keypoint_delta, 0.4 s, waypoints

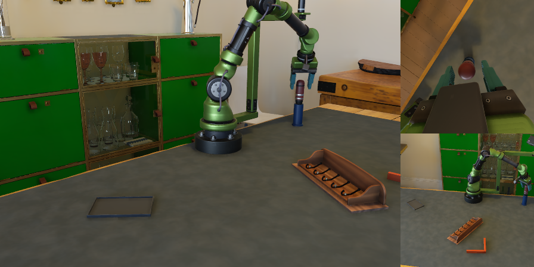R 420 269 1594, 2 92 39, 100 -1 -2, 62. Camera 443, 0 29 96, 100 0 0

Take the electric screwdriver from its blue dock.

R499442486500501499500501499
